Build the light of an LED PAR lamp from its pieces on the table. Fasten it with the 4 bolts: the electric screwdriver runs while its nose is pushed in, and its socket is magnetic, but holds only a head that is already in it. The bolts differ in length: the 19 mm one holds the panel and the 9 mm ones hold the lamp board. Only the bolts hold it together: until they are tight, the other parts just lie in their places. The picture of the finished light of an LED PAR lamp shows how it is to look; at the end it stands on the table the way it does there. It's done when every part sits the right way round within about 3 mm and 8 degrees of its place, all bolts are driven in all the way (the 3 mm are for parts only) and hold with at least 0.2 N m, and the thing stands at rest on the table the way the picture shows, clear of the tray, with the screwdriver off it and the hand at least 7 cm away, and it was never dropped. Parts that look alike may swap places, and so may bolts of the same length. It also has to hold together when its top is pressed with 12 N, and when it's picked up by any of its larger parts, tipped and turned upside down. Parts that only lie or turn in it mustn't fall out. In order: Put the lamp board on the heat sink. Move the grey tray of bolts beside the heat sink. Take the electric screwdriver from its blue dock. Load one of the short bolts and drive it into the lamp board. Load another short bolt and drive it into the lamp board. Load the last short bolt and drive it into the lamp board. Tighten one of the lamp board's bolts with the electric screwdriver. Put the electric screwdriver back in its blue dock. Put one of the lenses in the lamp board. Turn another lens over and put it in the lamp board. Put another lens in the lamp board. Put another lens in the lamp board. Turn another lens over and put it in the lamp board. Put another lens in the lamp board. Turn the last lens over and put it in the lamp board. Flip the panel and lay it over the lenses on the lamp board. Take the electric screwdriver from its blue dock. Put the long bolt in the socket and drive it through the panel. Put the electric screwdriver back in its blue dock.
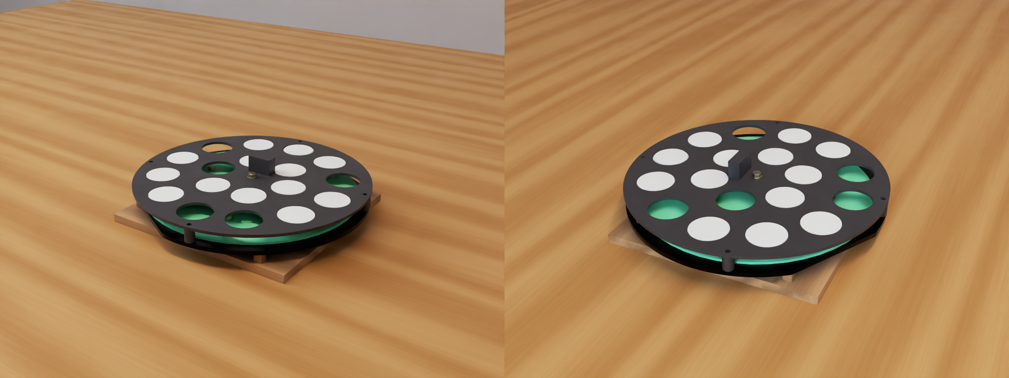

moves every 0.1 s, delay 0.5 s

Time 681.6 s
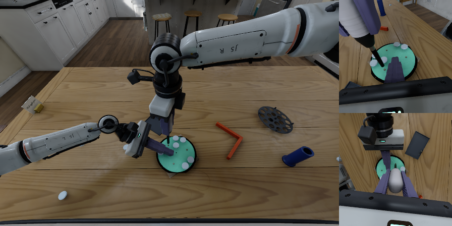C550 R497600312499600504532497595033e572515296 L504627304584553488482505402000e389577267 E500550

R502518492
R500516498
R500509500
hold
hold
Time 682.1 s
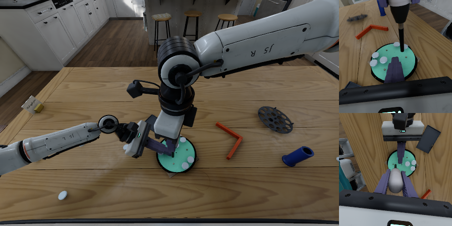C550 R502600295499600504532496595033e576513295 L504627304584554488482505402000e389577267 E500550

hold
hold
hold
hold
hold
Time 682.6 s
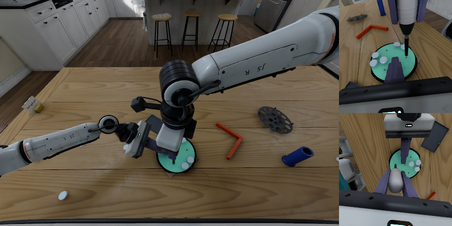C550 R502606293499600504532497595033e576515296 L504628304584553488482505402000e389577267 E500550

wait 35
R500500500
R500502500
R500503500
R500502500
R500502500
R500502500
R500501500
R500501500
R500502500
R499502501
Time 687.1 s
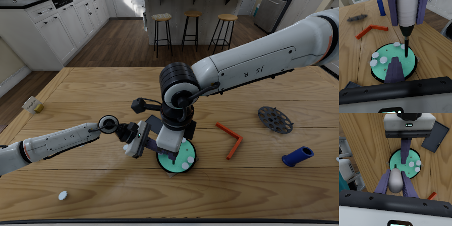C550 R502607293499600504532497595033e576516296 L504628304584553488482505402000e389577267 E500550

R499502501
R500503501
R500504501
R500504501
R500504501
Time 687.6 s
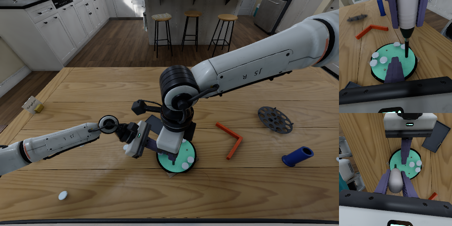C550 R502608293499600504532497595033e575516296 L504628304584553488482505402000e389577267 E500550

hold
R501504500
R501505499
hold
hold
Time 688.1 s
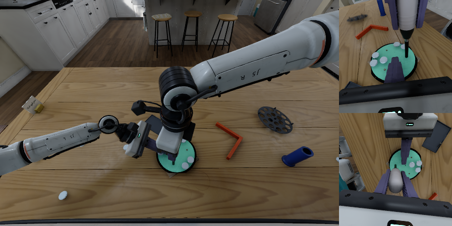C550 R502609293500600504532497595033e575516297 L504628304584553488482505402000e389577267 E500550

R500504500
hold
R500504500
hold
hold
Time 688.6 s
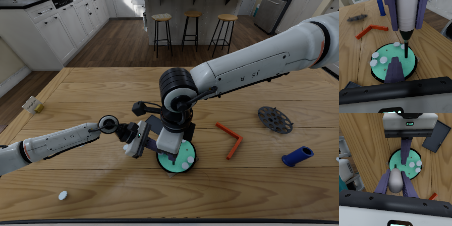C550 R502610293500600504532497595033e575517297 L504628304584553488482505402000e389577267 E500550

hold
hold
hold
hold
hold
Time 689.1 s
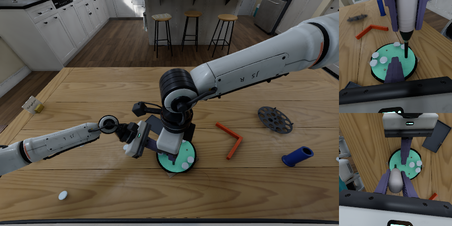C550 R502610293500600504532496595033e575517297 L504628304584553488482505402000e389577267 E500550

hold
hold
hold
hold
R500502500
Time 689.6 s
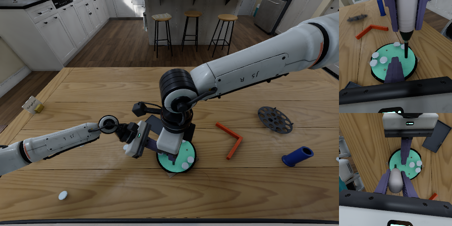C550 R502610293500600504532496595033e575517297 L504628304584553488482505402000e389577267 E500550

R500498500
R500493500
R500490500
R500488500
R500493500
